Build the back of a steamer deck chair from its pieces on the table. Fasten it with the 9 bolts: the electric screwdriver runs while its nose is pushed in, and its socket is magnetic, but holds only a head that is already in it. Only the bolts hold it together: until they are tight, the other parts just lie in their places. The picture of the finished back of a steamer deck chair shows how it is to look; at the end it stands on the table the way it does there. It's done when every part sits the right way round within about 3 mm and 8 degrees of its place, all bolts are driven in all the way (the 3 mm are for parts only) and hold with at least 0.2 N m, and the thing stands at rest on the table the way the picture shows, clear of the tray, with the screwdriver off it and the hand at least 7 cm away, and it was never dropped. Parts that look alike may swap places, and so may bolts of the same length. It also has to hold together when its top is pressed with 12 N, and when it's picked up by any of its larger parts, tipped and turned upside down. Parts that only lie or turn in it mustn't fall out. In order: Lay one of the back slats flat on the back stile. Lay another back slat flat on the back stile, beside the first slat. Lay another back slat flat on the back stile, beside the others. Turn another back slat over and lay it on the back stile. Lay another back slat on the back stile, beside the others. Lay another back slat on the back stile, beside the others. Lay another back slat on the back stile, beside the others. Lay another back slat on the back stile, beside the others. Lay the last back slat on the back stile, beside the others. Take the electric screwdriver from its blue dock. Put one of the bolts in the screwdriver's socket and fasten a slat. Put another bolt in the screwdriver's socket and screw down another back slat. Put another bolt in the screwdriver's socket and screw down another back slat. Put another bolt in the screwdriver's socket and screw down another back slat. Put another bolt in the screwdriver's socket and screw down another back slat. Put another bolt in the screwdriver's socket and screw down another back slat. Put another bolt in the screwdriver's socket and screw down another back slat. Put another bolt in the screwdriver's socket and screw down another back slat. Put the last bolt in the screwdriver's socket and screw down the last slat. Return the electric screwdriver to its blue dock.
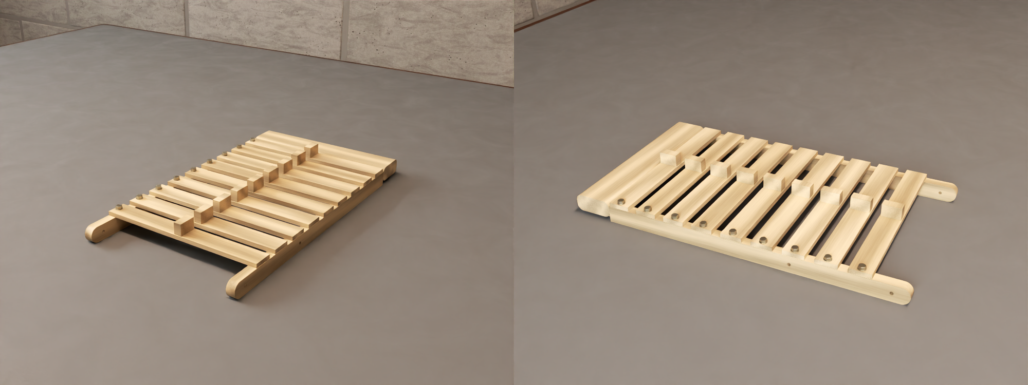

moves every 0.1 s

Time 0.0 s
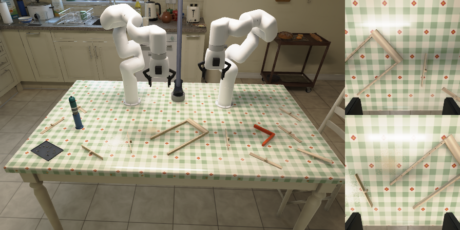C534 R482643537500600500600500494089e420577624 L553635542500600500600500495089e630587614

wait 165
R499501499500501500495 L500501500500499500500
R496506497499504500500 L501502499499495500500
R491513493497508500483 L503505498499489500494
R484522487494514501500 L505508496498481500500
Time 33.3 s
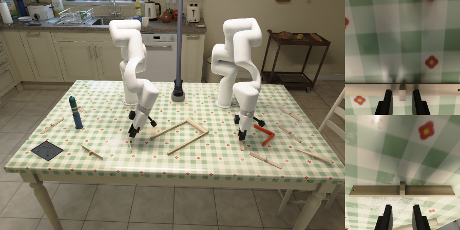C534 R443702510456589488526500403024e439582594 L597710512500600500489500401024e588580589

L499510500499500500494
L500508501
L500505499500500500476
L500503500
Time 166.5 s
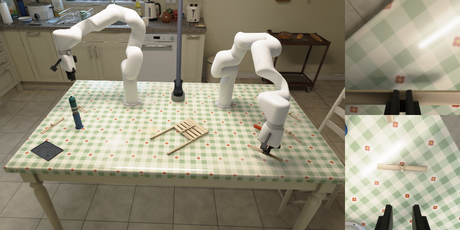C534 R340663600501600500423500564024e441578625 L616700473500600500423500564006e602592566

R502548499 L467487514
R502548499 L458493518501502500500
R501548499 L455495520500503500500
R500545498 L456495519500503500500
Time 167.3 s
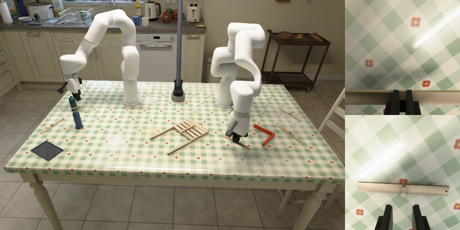C534 R340699600501600500423501564024e423577620 L579696490500600500428500570006e592583580

R499515501 L456498520501503500500
R499507500 L456498520501503500500
R500503500 L453498520500503501500
L452498519500503500500
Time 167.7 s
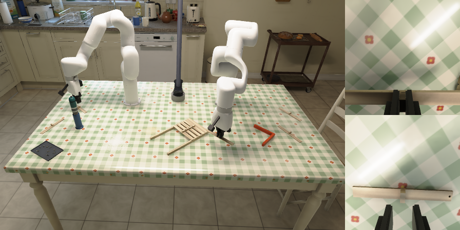C534 R340702600500600500423500564024e420577619 L560695499500600500431500573006e589581585

R500500500 L453498518500503500500
L453498518500503500500
L456498518500502500500
L454498520500503501500
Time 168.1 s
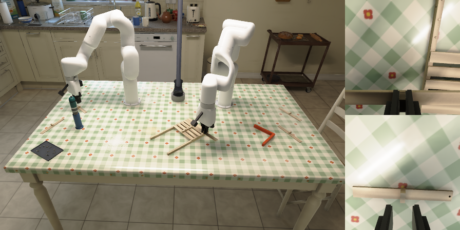C534 R340702600500600500423500564024e420577619 L540694507500600500434500575006e585581587

L455497520500503500500
L455497521500503500500
L454498521500503500500
L458500520500503500500
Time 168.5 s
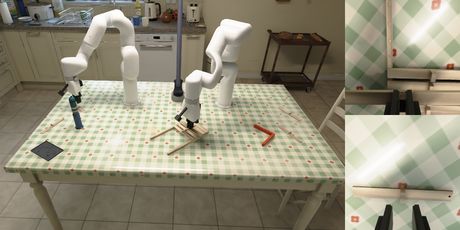C534 R340702600500600500423500564024e420577619 L521693516500600500437500578006e582581588

L460502518
L469506513500502500500
L481512508
L490512504
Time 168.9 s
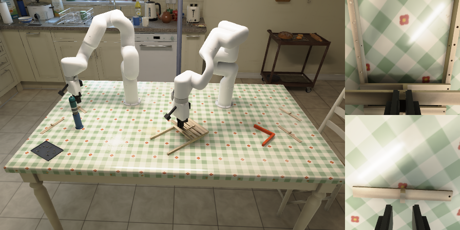C534 R340702600500600500423500564024e420577619 L510697521501600500439500579006e577583585

L495510503
L500506500
hold
L501501500
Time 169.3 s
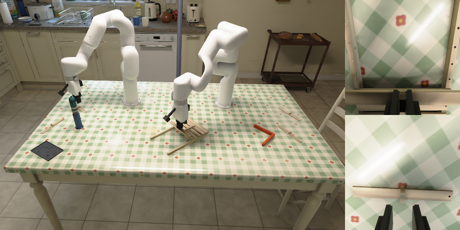C534 R340702600500600500423500564024e420577619 L510699522500600500439500580006e577584583

hold
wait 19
L500502500
L499509500
L499516500
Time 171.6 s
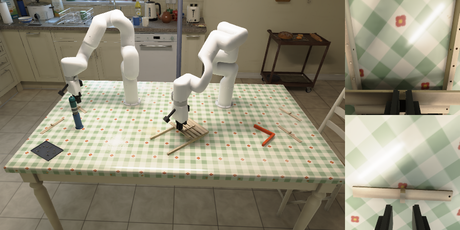C534 R340702600500600500423500564024e420577619 L509702522500600501439500580006e576584582

L500517499
L500514499
L500511500
L500509501
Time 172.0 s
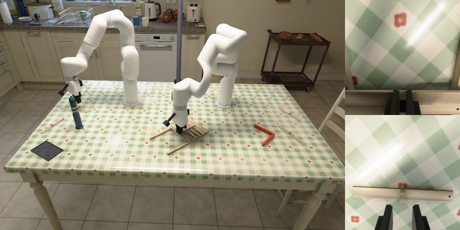C534 R340702600500600500423500564024e420577619 L509707522500600500439500580006e574586579

L500506500
L500504500
hold
hold
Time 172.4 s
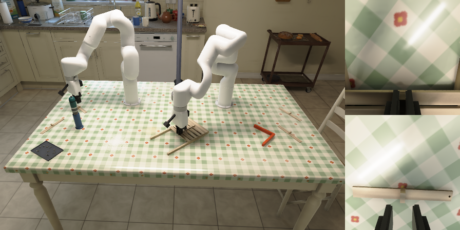C534 R340702600500600500423500564024e420577619 L509709522500600500439500580006e574587578

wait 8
L500501500
L500502500
L500502500500500500514
L500501500500500500513
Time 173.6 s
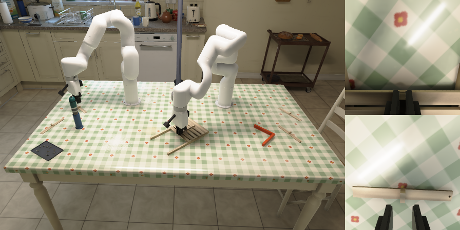C534 R340702600500600500423500564024e420577619 L509709521500600500439500580006e574587578

hold
hold
hold
hold
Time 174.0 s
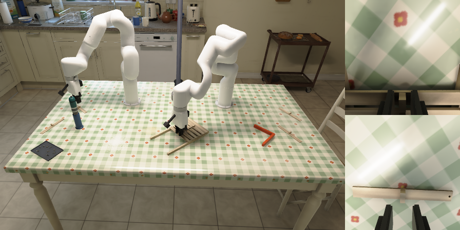C534 R340702600500600500423500564024e420577619 L509709521500600500439500580020e574587577

L500498500
L499495500
L499489500
L500484500
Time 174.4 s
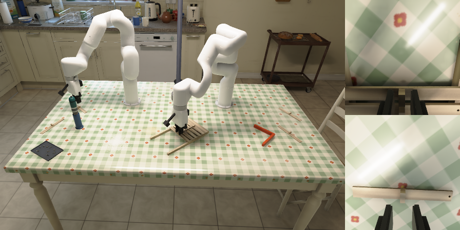C534 R340702600500600500423500564024e420577619 L509706522500600500439500580020e574586579

L500481499
L500483500
L500487500
L500491500
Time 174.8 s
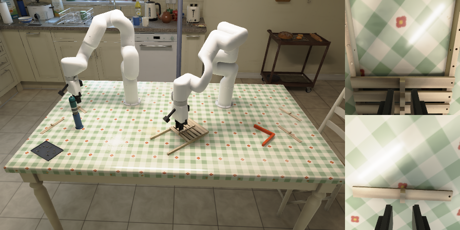C534 R340702600500600500423500564024e420577619 L509700521500600500439500580020e576584582

L500495500
L500498500
hold
hold
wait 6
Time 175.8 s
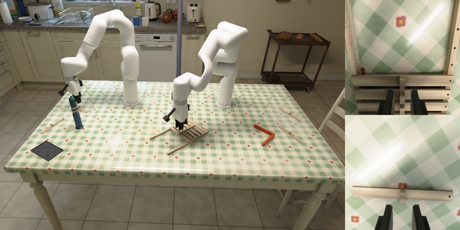C534 R340702600500600500423500564024e420577619 L509699521500600500439500579020e576584583

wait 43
R500503500500501500500
R500509500500502500500
R500515500500503500500
R500517500500503500500
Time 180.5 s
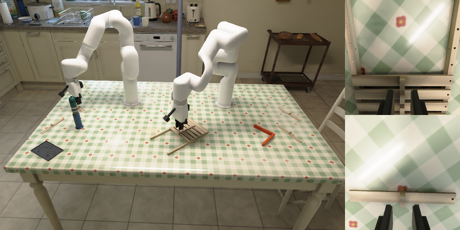C534 R340706600500600500425500566024e417577618 L509699521500600500439500579020e576584583

R500517500500502500500
R500514499
R500511499500501500494
R500508500
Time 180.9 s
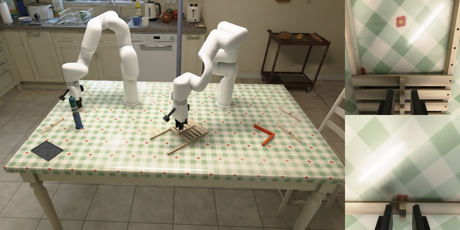C534 R340712600500600500427500568024e412579616 L509699521500600500439500580020e576584583

R500507500500500500476
hold
hold
hold
